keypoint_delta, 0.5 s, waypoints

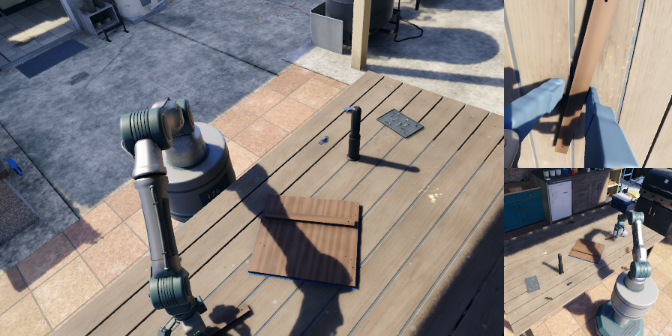R -293 994 368, 1 100 0, -52 0 86, 40. Base. Camera 1770, -11 72 69, 99 15 0

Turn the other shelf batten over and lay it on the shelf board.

R501503498500499500500499500 B500500500
